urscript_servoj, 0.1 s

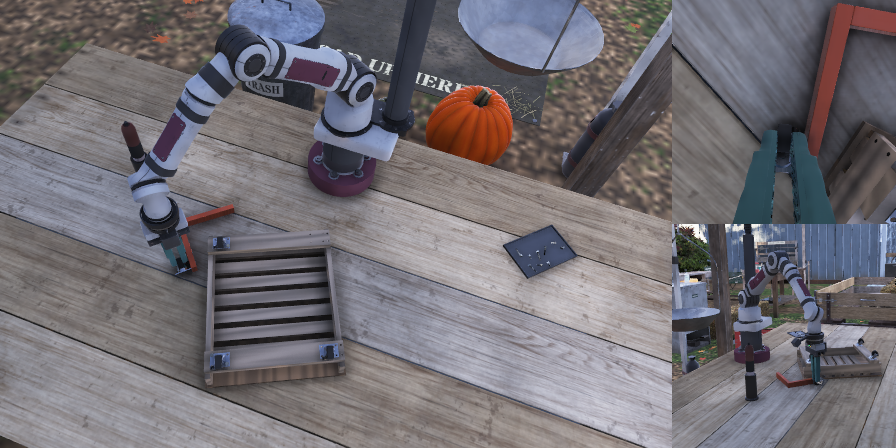R joints 32 50 88 -10 49 -94, 392 -236 32, 2 3 -100, -73 68 1, 10. Camera 806 200 986, -54 -13 -83, -33 94 7
servoj([0.5587, 0.8644, 1.5408, -0.1770, 0.8628, -1.6428])
rq_move(222)

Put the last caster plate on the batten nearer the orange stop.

servoj([0.5588, 0.8597, 1.5415, -0.1783, 0.8673, -1.6439])
rq_move(231)
